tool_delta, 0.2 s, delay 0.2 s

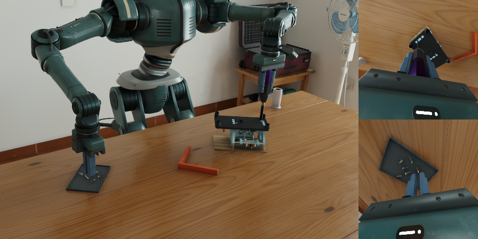R -239 641 1053, 0 100 0, 65 0 -76, 9. L 322 468 1362, -1 100 0, -82 0 -57, 32. Base. Camera 688, 2 40 91, 100 -4 0

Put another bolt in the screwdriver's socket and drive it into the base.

R500499505500500499510 L500500499500500500468 B500500500
